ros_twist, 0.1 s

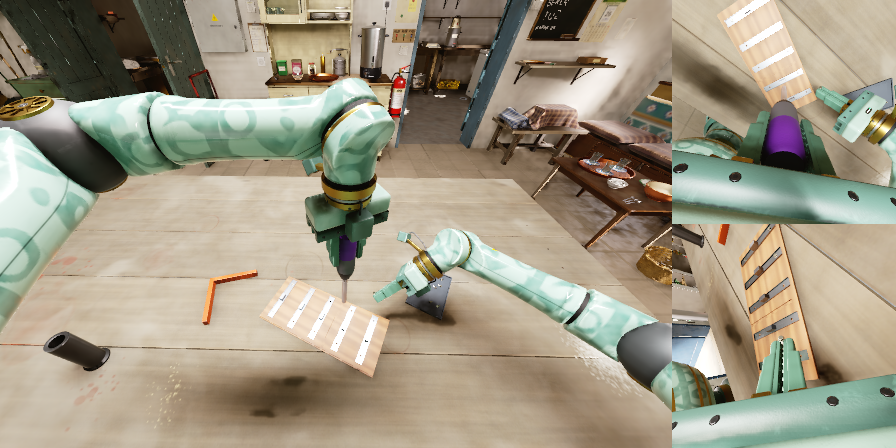R 449 -98 839, -19 73 -66, 72 -36 -60, 2. L 409 -9 1045, -1 -1 -100, 43 -90 0, 33. Base. Camera 164 2 1343, 73 2 -68, 2 -100 0

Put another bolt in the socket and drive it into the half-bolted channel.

right_twist: {linear: {x: -0.050, y: 0.079, z: 0.021}, angular: {x: 0.64, y: -1.01, z: 0.90}}
right_gripper: {position: 0.004}
left_twist: {linear: {x: 0.000, y: 0.000, z: 0.000}, angular: {x: 0.00, y: 0.00, z: 0.00}}
left_gripper: {position: 0.023}
cmd_vel: {linear: {x: 0.000, y: 0.000}, angular: {z: 0.00}}
